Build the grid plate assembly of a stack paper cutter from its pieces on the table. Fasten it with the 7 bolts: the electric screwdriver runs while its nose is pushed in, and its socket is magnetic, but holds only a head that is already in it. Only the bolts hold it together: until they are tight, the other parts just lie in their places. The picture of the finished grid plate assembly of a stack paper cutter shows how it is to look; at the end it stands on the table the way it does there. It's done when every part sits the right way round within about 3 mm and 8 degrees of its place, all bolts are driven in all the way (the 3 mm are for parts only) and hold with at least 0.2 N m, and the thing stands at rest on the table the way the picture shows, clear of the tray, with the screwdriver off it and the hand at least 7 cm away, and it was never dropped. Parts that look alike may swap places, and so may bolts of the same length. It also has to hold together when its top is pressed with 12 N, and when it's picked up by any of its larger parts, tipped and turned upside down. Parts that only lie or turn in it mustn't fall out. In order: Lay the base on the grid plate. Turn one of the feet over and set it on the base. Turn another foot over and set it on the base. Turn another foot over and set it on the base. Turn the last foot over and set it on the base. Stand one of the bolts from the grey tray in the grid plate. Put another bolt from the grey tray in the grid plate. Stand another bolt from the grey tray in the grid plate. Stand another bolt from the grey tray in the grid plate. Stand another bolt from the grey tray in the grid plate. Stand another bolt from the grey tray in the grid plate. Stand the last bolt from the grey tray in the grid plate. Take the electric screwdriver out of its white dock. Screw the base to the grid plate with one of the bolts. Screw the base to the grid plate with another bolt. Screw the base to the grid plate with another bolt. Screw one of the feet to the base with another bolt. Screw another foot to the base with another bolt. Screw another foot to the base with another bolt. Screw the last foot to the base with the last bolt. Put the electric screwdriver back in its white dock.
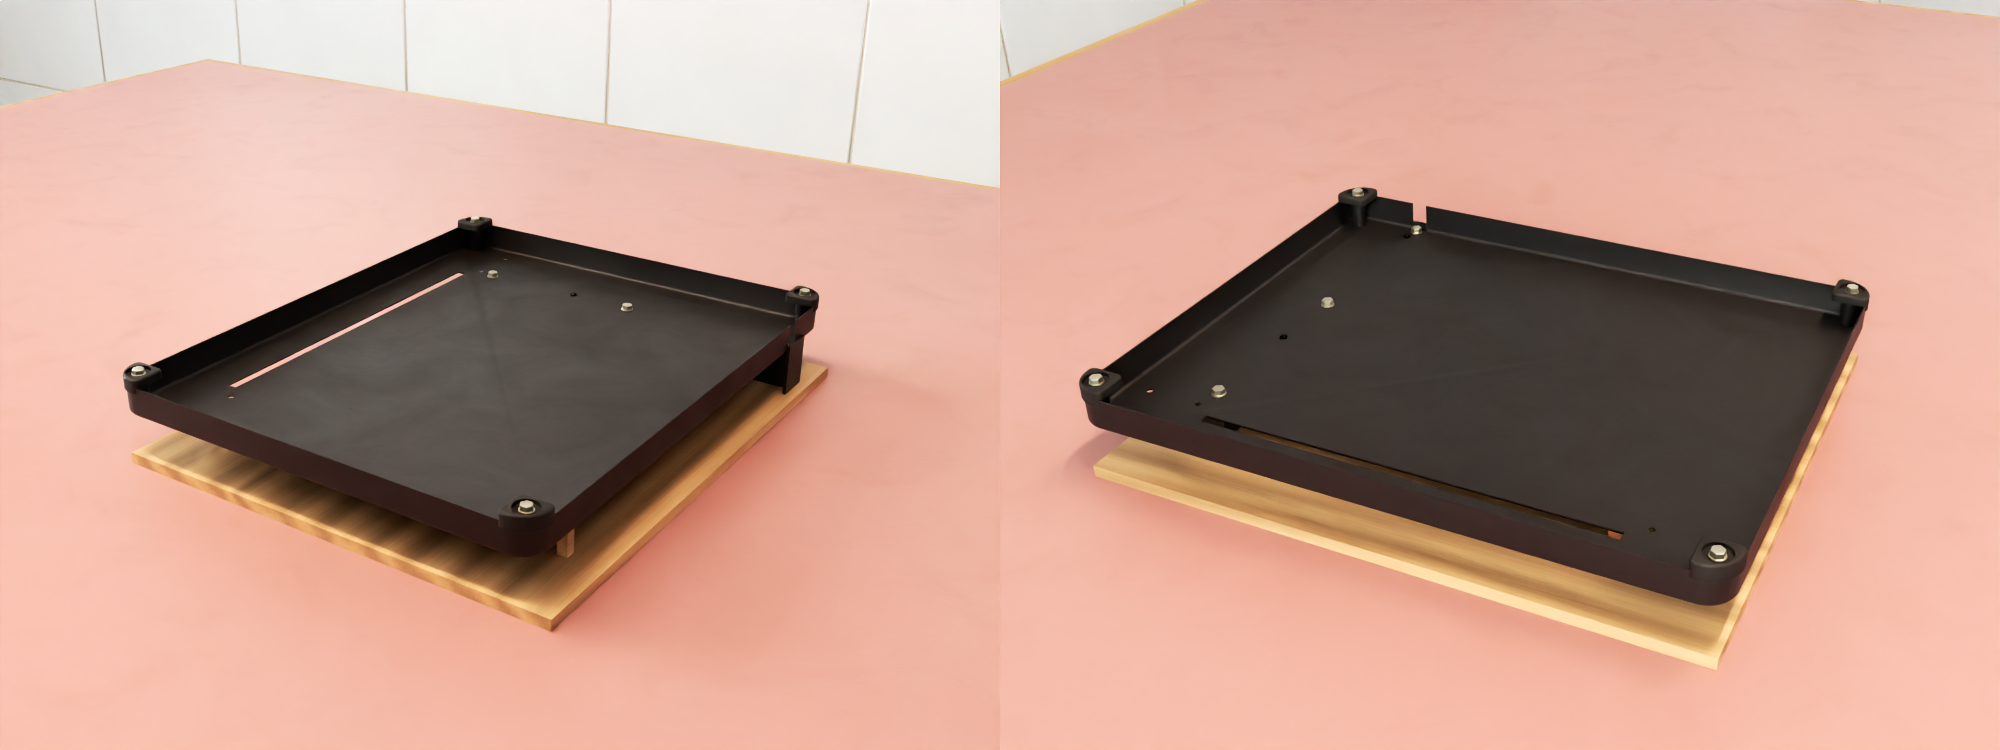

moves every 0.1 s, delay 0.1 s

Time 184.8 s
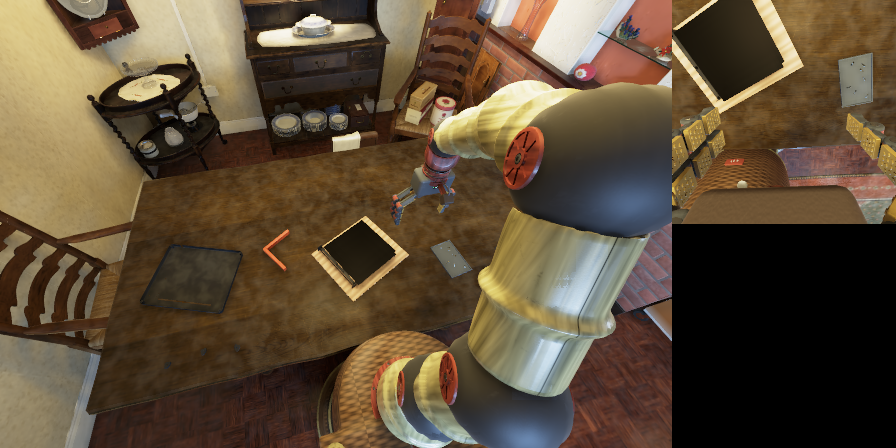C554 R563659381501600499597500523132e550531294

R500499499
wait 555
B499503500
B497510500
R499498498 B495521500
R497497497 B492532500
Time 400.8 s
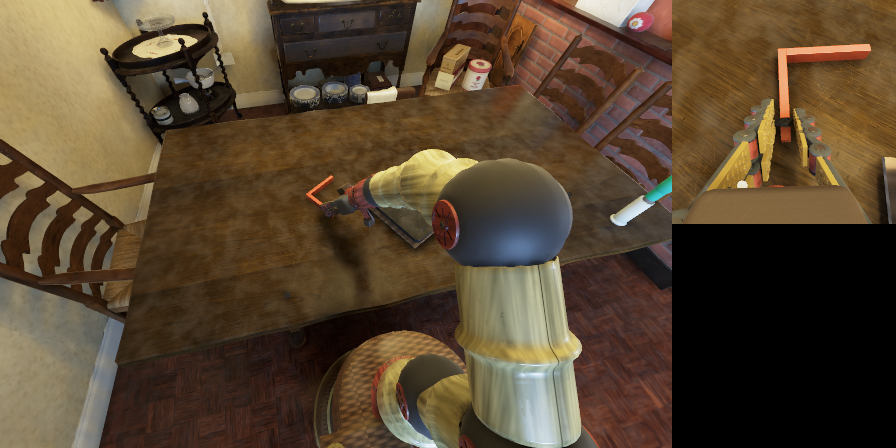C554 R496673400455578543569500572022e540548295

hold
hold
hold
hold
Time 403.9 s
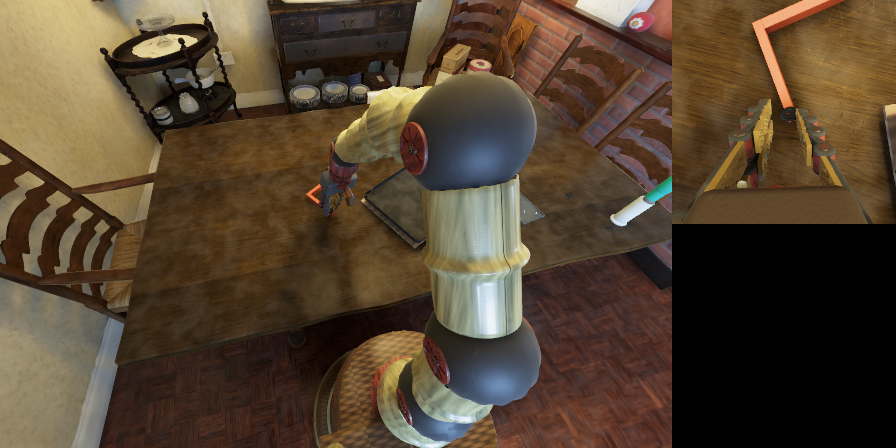C554 R497670398486598513589507545028e531536310

R502506497491509491500
R501507497
R501505498
R501503498
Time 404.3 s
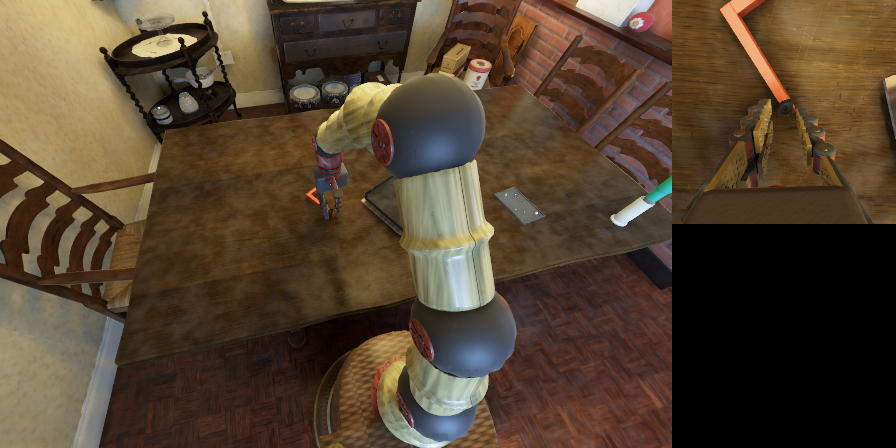C554 R497673397501600500595499532028e526540317

R501501499
hold
hold
hold
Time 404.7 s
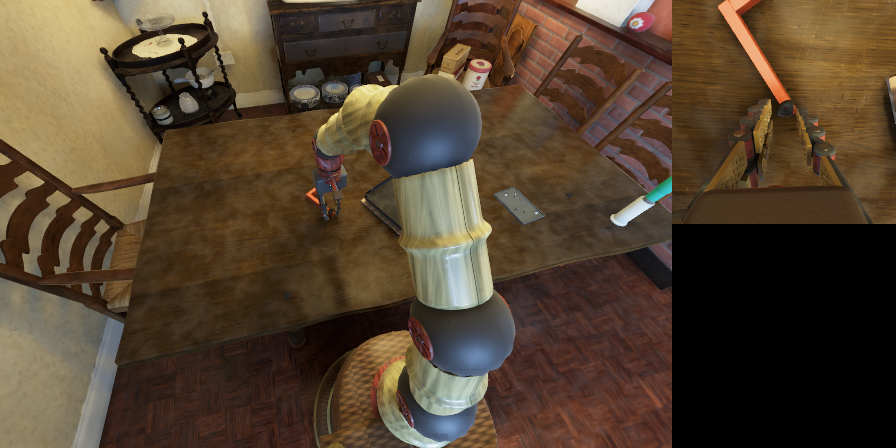C554 R497675397501600500595500532028e526541318

hold
hold
hold
hold
R501498499500500500484
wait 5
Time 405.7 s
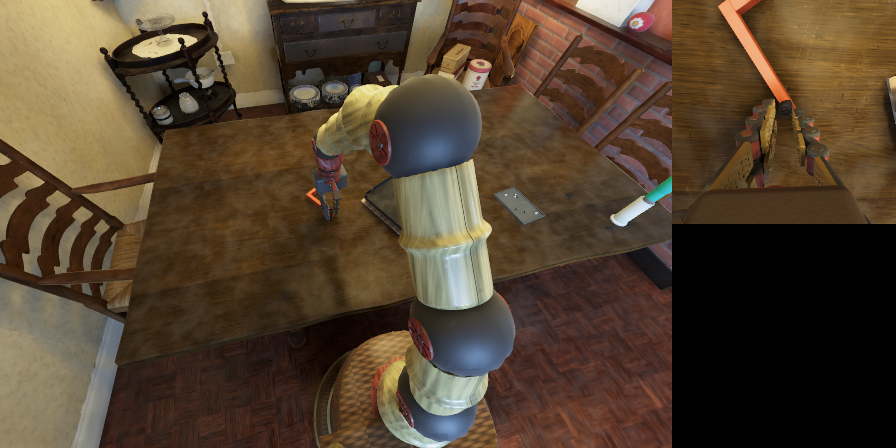C554 R497674397501600500595499532019e526541318

hold
hold
R501499500500500500492
hold
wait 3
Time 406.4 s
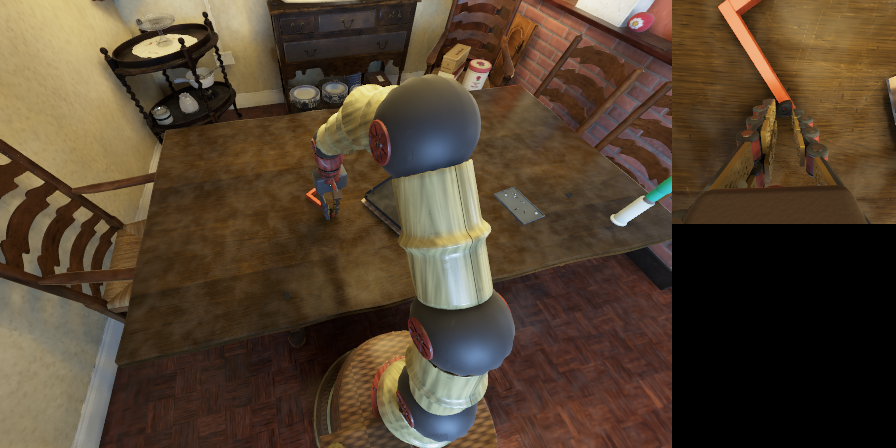C554 R497674397501600500595499532018e526541318

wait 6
R501497499
R501493499
R503486501
R507477504500498499500
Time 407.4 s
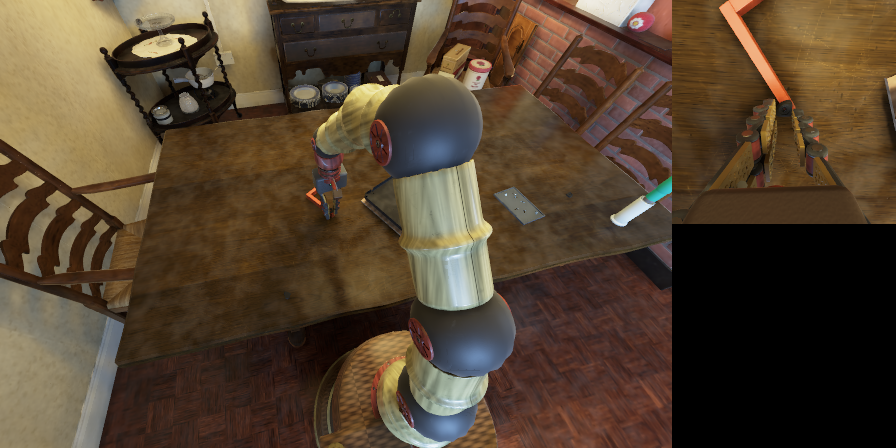C554 R497673397501600500595499532018e526541317

R514471509500495498500
R522471515499491496500
R531476521499488495500
R538485526498486493500
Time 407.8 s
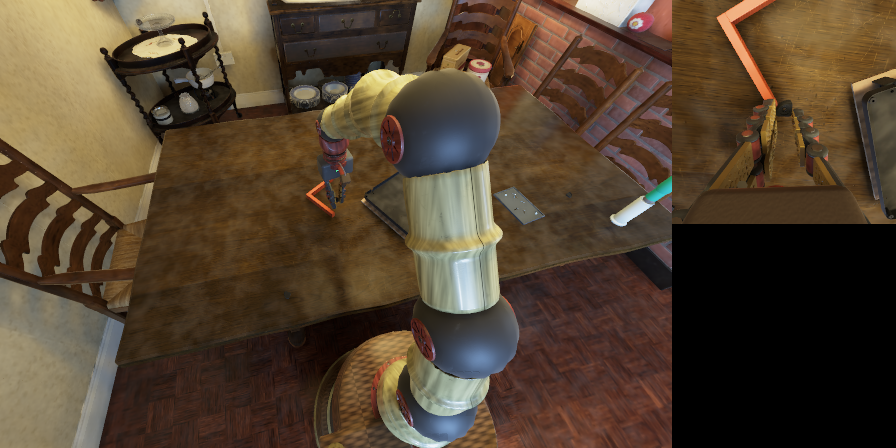C554 R503663402504600499591496540018e528538316

R541492528498485493500
R539500526498485493500
R534504522499487494500
R526505515500490495500
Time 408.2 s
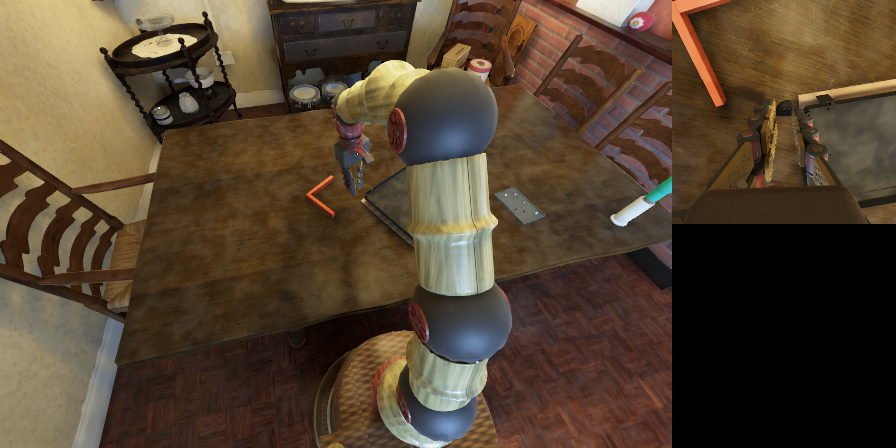C554 R519661412513599498581491558018e531541322

R517503508500494497500
R508501502500497498500
hold
hold
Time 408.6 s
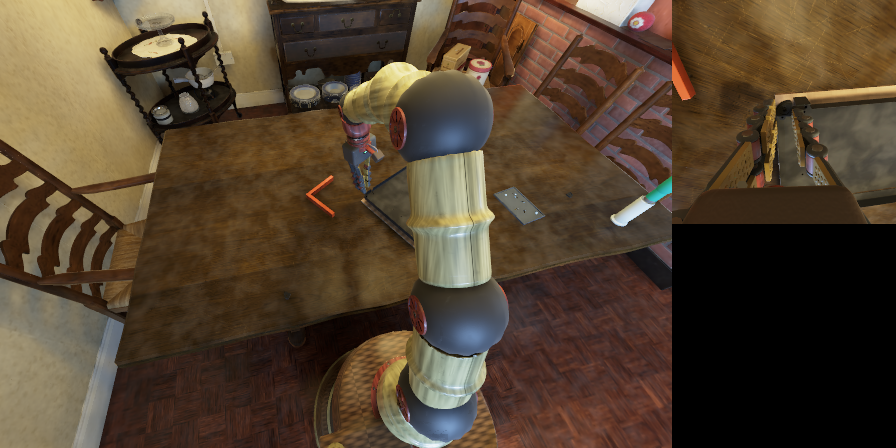C554 R524663416517599498575488564018e532544326

hold
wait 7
R502499498
R504500495500497501500
R507502492499495502500
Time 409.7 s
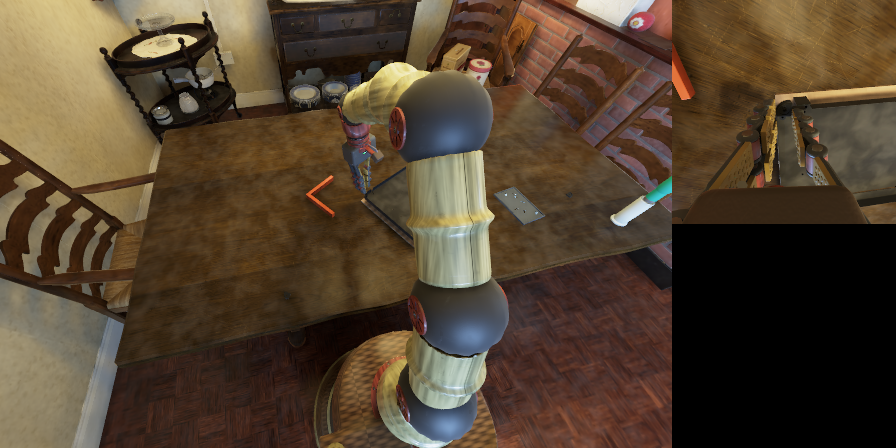C554 R525663415517598498575488565018e532544326

R509503489498493502500
R510505488498493502500
R506505491
R503505494499498500500
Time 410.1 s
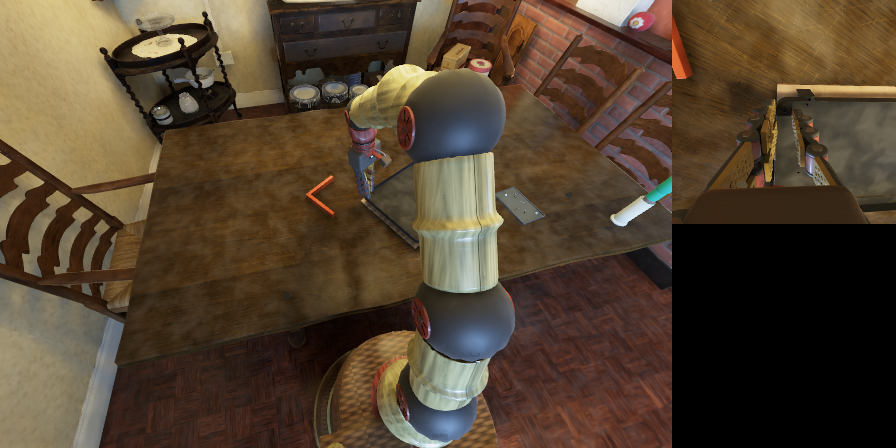C554 R528665412515599498569491572018e534542324

R501505498
R501504499
R501502499
hold
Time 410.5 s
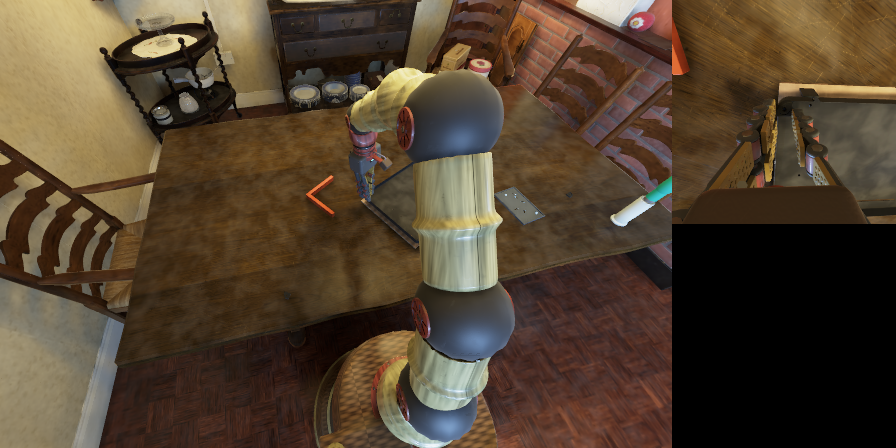C554 R528667411515599497569492572018e534543324

hold
R502499500
hold
R502500499
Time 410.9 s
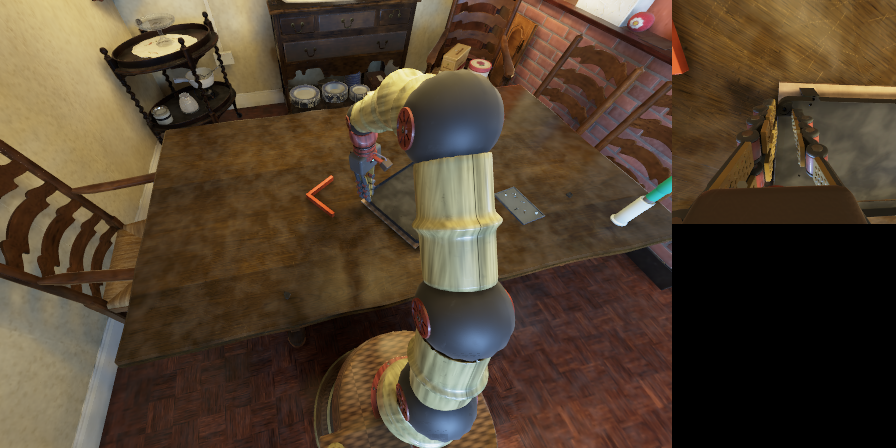C554 R528668411515599497569492572018e534543324

hold
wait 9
R501500499
hold
hold
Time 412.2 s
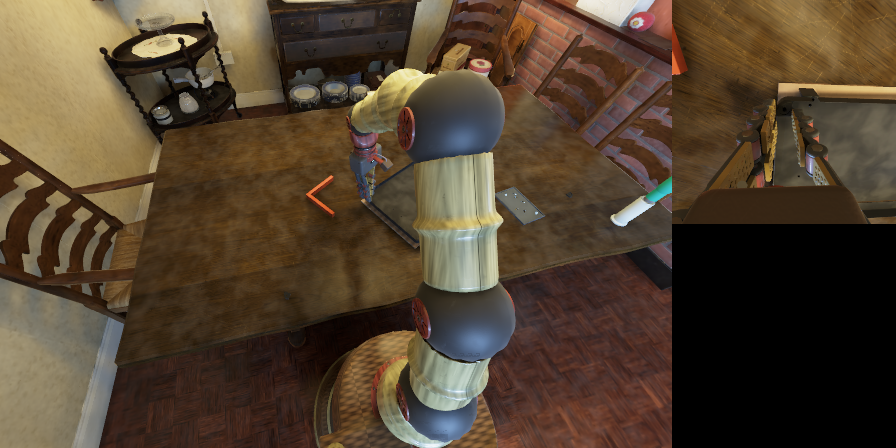C554 R528668411515599497569491572018e535543324

R501500498
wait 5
R501500499500500500514
R501500499500500500512
hold
hold
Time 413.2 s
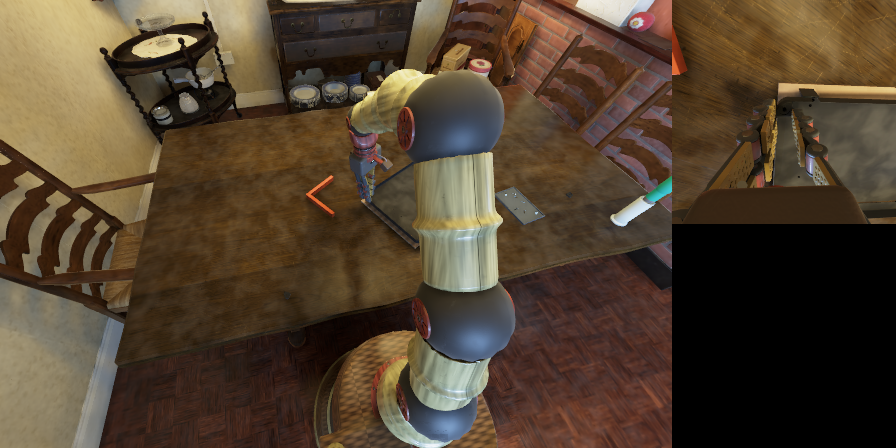C554 R528668411515599498569491572018e534543324

hold
hold
hold
hold
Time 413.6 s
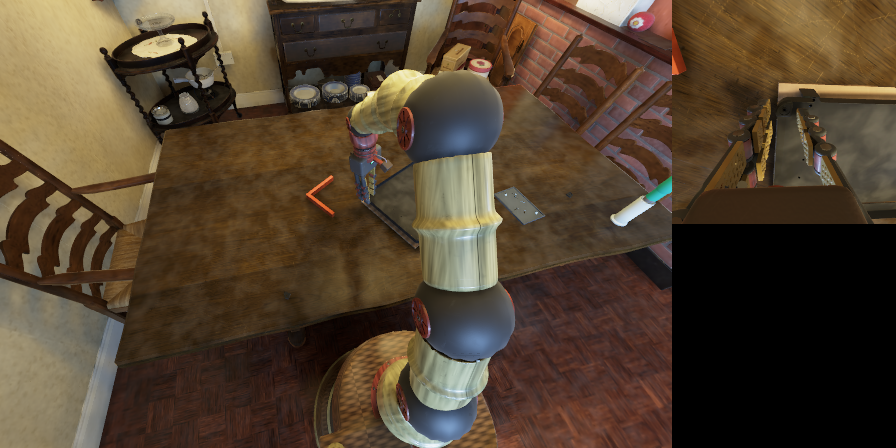C554 R528668411515599497569491572030e534543325

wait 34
R501498499
R500494498
R498488496500499501503
R493483489499497501500
R487481479499494501500
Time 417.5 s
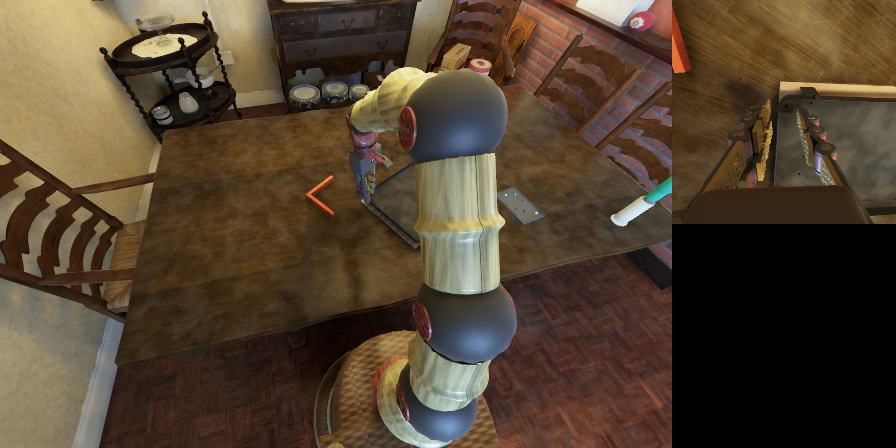C554 R528666410515599498568492573030e535542323

R478483468499490502500
R471486460499487502500
R468492457498485502500
R467496458498484503500
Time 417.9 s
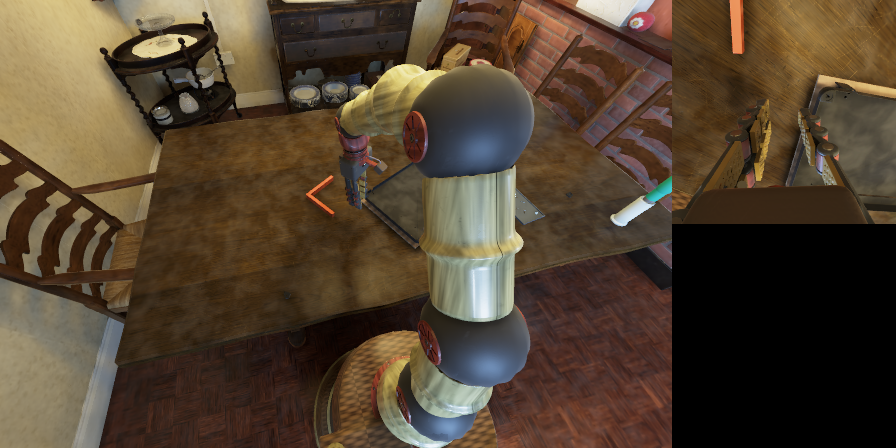C554 R518660397513599499557494582033e533536313

R467499458498484503500
R467499456498484503500
R467499455498483503500
R468499454498482503500
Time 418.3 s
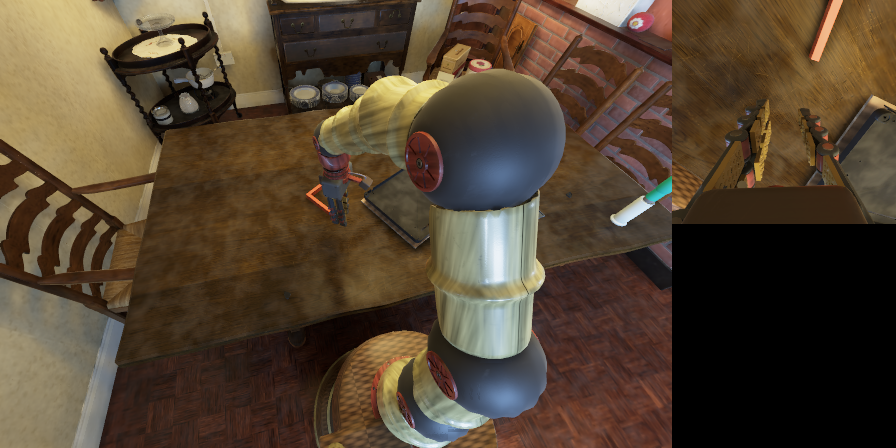C554 R504660380510599499536497593033e531532301

R469500453498481503500
R470500453498481503500
R471499454498481503500
R471498455498480503500
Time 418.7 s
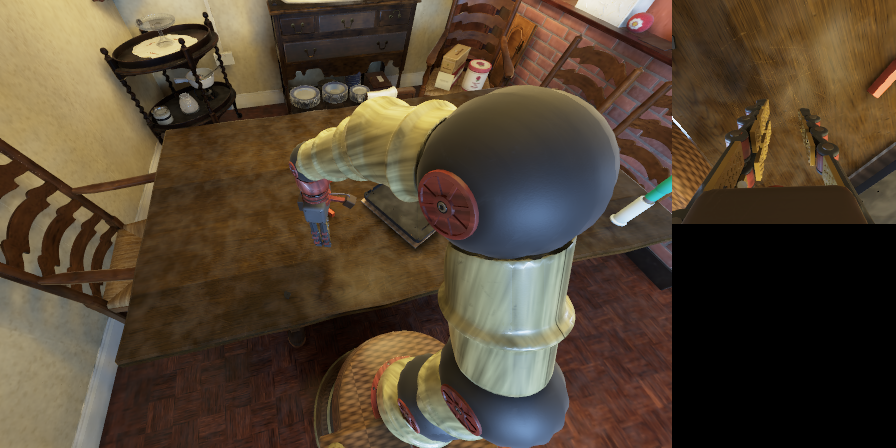C554 R491660361508600500511499599033e531529290

R470499456498479504500
R468501455498479503500
R469505456499479503500
R469510459499480503500
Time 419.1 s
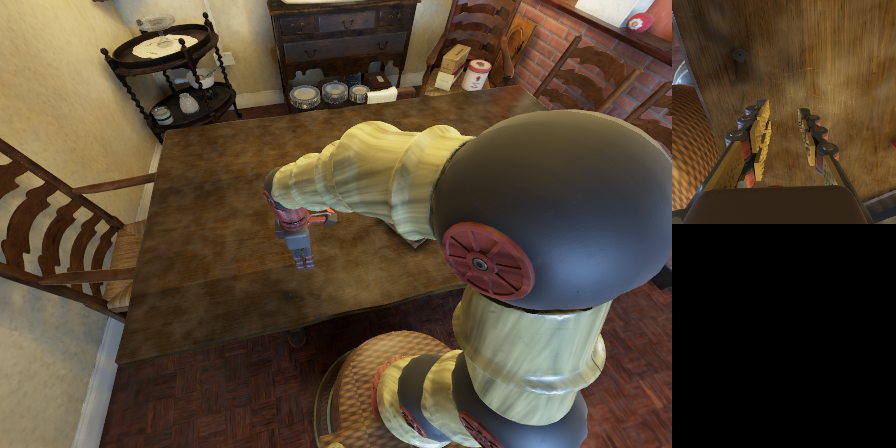C554 R478660343504600501482500598033e532527281

R474519465499482503500
R479525471499485503500e482503507
R487524480499490502500
R492518489499494502500
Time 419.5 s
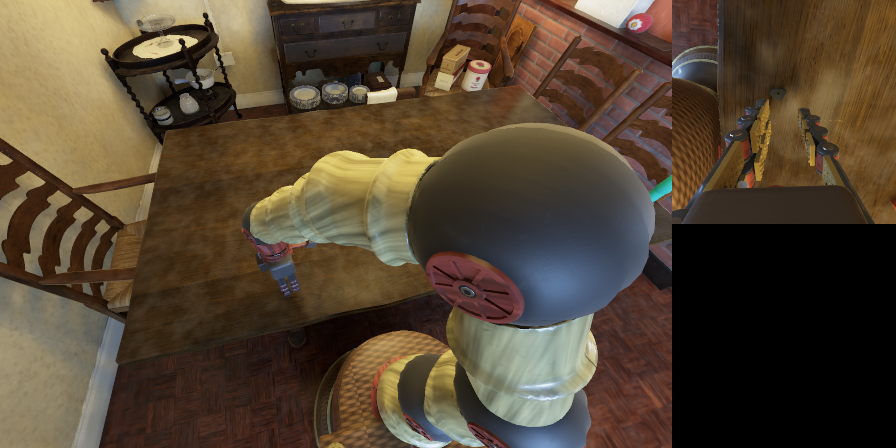C554 R468669330502600501459500591033e528528280

R497510496
hold
hold
R501498499500500500500
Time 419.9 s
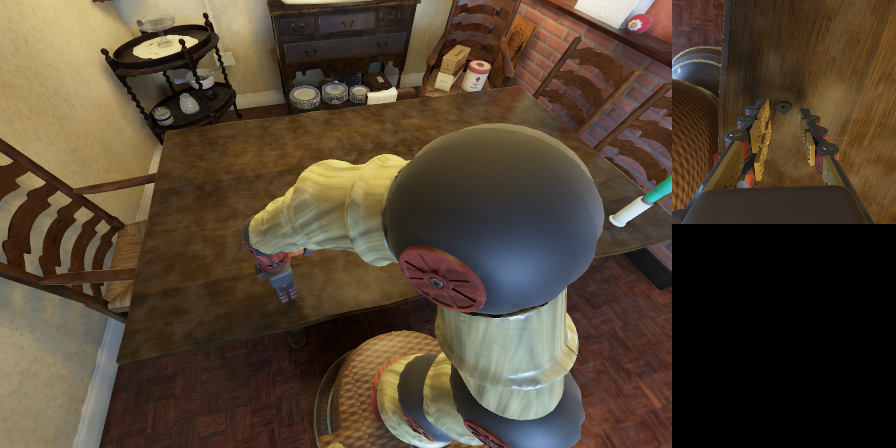C554 R467674328500600501456500590033e525529282

hold
hold
hold
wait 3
R501501500
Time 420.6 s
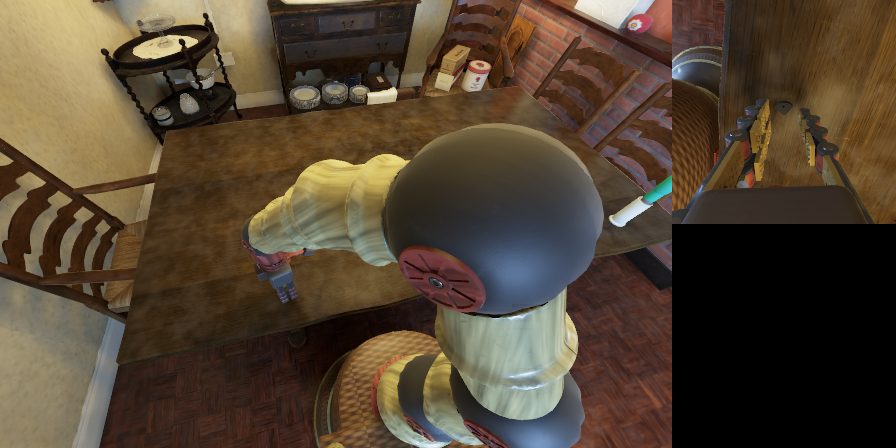C554 R467674328501600501456500590033e525529282

R502507500
R502511500500499500500
R502513499
R501510499
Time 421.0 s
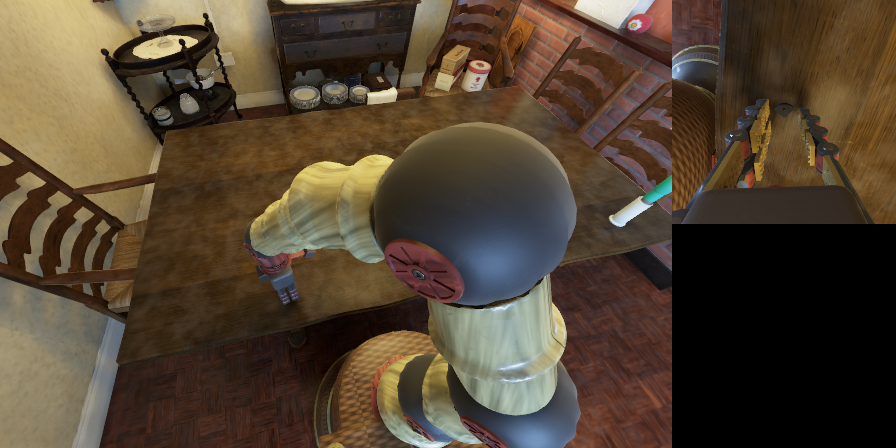C554 R467677328501600500455500589033e523530283

R501507498
R501504499
R501501499
hold
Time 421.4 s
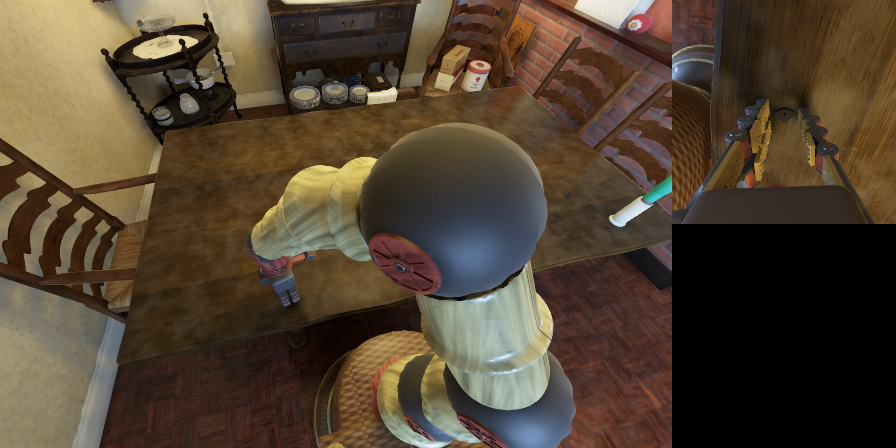C554 R467680328501600500455500589033e521531285

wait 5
R501499499500500500490
R501499499500500500490
R502498500500500500486
hold
hold
R501499499
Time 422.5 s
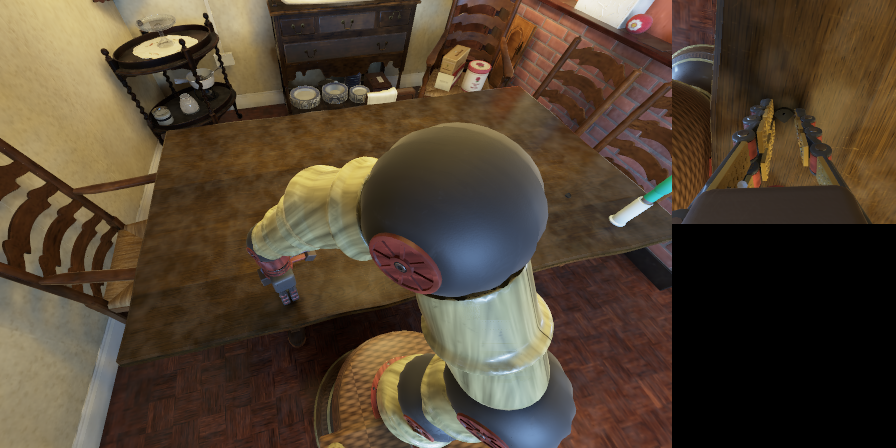C554 R468680328501600500455500589023e521531285

hold
R501498499500500500494
hold
hold
